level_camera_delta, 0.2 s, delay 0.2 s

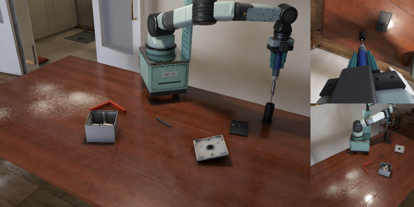R 538 533 1297, 4 100 0, -100 4 -7, 29. Camera 820, 0 49 87, 100 -1 0

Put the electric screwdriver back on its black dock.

R500506500500500500471
